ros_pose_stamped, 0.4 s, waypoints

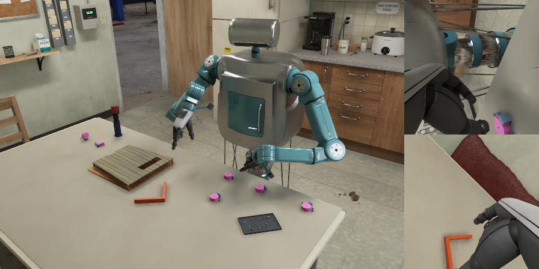R 463 -95 245, 0 0 -100, 100 0 0, 72, tips 15 -12 123, 15 105 124, 6 44 74. L 244 75 80, 17 -69 -70, 97 24 0, 20, tips 15 -22 124, 15 -71 125, 6 -43 74. Base. Camera 1406 821 899, -69 -59 -43, -64 77 -3
right_pose: {position: {x: 0.4627, y: -0.0947, z: 0.2445}, orientation: {x: 0.707, y: 0.707, z: 0.001, w: 0.000}}
right_gripper: {position: 0.0718}
right_thumb: {thumb_x: 0.0151, thumb_y: -0.0123, thumb_z: 0.1230}
right_index: {index_x: 0.0152, index_y: 0.1054, index_z: 0.1237}
right_middle: {middle_x: 0.0062, middle_y: 0.0437, middle_z: 0.0743}
left_pose: {position: {x: 0.2441, y: 0.0751, z: 0.0804}, orientation: {x: 0.568, y: 0.727, z: -0.239, w: 0.303}}
left_gripper: {position: 0.0199}
left_thumb: {thumb_x: 0.0148, thumb_y: -0.0223, thumb_z: 0.1244}
left_index: {index_x: 0.0154, index_y: -0.0711, index_z: 0.1252}
left_middle: {middle_x: 0.0063, middle_y: -0.0433, middle_z: 0.0743}
base: {forward: 0.0000, left: 0.0000, turn_left: 0.000}

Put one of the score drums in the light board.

right_pose: {position: {x: 0.4628, y: -0.0948, z: 0.2444}, orientation: {x: 0.707, y: 0.707, z: 0.001, w: 0.000}}
right_thumb: {thumb_x: 0.0150, thumb_y: -0.0119, thumb_z: 0.1231}
right_index: {index_x: 0.0156, index_y: 0.1056, index_z: 0.1242}
right_middle: {middle_x: 0.0066, middle_y: 0.0435, middle_z: 0.0738}
left_pose: {position: {x: 0.2547, y: 0.0273, z: 0.0145}, orientation: {x: 0.571, y: 0.724, z: -0.241, w: 0.302}}
left_gripper: {position: 0.0196}
left_thumb: {thumb_x: 0.0150, thumb_y: -0.0223, thumb_z: 0.1244}
left_index: {index_x: 0.0152, index_y: -0.0712, index_z: 0.1252}
left_middle: {middle_x: 0.0062, middle_y: -0.0433, middle_z: 0.0737}
base: {forward: 0.0000, left: -0.0001, turn_left: 0.000}
